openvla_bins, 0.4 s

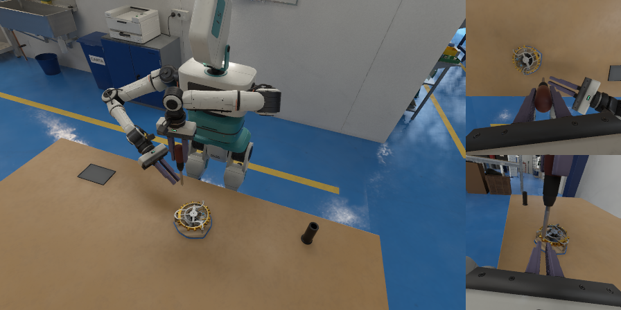R -251 110 1072, 67 74 -3, -60 52 -61, 12. L -206 11 951, -7 73 68, -98 -17 7, 35. Base. Camera 954, 7 -73 -68

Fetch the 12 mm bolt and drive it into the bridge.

67 106 136 173 90 175 24 142 143 115 128 128 128 50 128 128 128
